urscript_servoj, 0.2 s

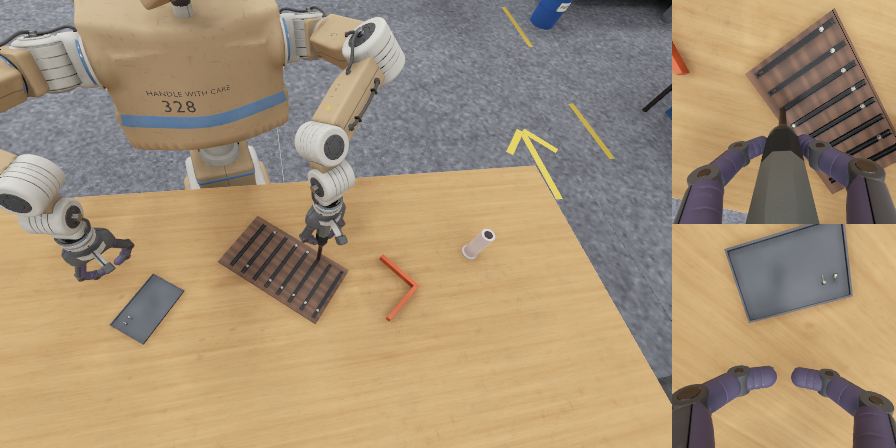R joints 115 41 -118 113 -72 11 -137, 368 -299 851, 0 0 -100, 45 -89 0, 12, tips 0 -14 130, 0 14 131. L joints 122 9 -128 82 -61 32 -101, 460 175 901, 1 1 -100, 13 -99 0, 22, tips 0 19 145, 0 -21 145. Torso joints 421. Base. Camera 794 -9 1637, -42 27 -86, 35 93 12
servoj([2.0131, 0.7212, -2.0637, 1.9755, -1.2523, 0.1866, -2.3965]) # right
rq_move(232) # right
set_thumb([0.000, -0.014, 0.130]) # right
set_index([0.000, 0.014, 0.131]) # right
servoj([2.1240, 0.1620, -2.2284, 1.4331, -1.0716, 0.5555, -1.7666]) # left
rq_move(210) # left
set_thumb([0.000, 0.019, 0.145]) # left
set_index([0.000, -0.021, 0.145]) # left
set_torso([0.421])
set_base([0.000, 0.000, 0.0000])

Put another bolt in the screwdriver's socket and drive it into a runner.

servoj([2.0148, 0.7179, -2.0628, 1.9704, -1.2538, 0.1909, -2.3980]) # right
set_thumb([0.000, -0.015, 0.130]) # right
servoj([2.0961, 0.1637, -2.2360, 1.4328, -1.0563, 0.5345, -1.7654]) # left
rq_move(239) # left
set_thumb([0.000, -0.004, 0.135]) # left
set_index([0.000, 0.013, 0.130]) # left
set_torso([0.420])
set_base([0.000, 0.000, -0.0003])
